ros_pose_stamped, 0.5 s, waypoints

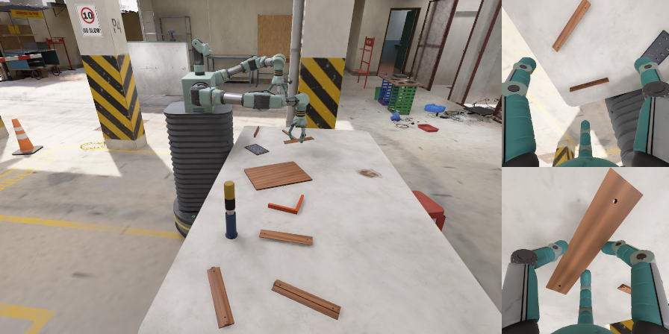R 639 -202 93, 1 0 -100, -33 95 -1, 54, tips 0 -37 147, 30 18 147, -29 17 146. L 533 99 279, 0 0 -100, 0 -100 0, 142, tips 0 82 147, 71 -41 147, -71 -41 147. Base. Camera 299 -1728 702, 2 88 -47, 100 -3 0
right_pose: {position: {x: 0.6387, y: -0.2020, z: 0.0930}, orientation: {x: -0.165, y: 0.986, z: -0.003, w: 0.003}}
right_gripper: {position: 0.0539}
right_thumb: {thumb_x: 0.0000, thumb_y: -0.0368, thumb_z: 0.1472}
right_index: {index_x: 0.0295, index_y: 0.0176, index_z: 0.1468}
right_middle: {middle_x: -0.0288, middle_y: 0.0174, middle_z: 0.1462}
left_pose: {position: {x: 0.5332, y: 0.0985, z: 0.2795}, orientation: {x: 1.000, y: -0.001, z: 0.000, w: 0.001}}
left_gripper: {position: 0.1421}
left_thumb: {thumb_x: 0.0000, thumb_y: 0.0820, thumb_z: 0.1466}
left_index: {index_x: 0.0711, index_y: -0.0410, index_z: 0.1465}
left_middle: {middle_x: -0.0711, middle_y: -0.0410, middle_z: 0.1465}
base: {forward: 0.0000, left: 0.0000, turn_left: 0.000}

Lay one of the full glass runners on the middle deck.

right_pose: {position: {x: 0.6109, y: -0.2991, z: 0.0900}, orientation: {x: 0.131, y: 0.991, z: -0.003, w: -0.004}}
right_gripper: {position: 0.0387}
right_thumb: {thumb_x: 0.0000, thumb_y: -0.0282, thumb_z: 0.1454}
right_index: {index_x: 0.0282, index_y: 0.0118, index_z: 0.1460}
right_middle: {middle_x: -0.0276, middle_y: 0.0116, middle_z: 0.1460}
left_pose: {position: {x: 0.5331, y: 0.0981, z: 0.2795}, orientation: {x: 1.000, y: -0.001, z: -0.001, w: 0.001}}
base: {forward: 0.0000, left: 0.0002, turn_left: 0.000}
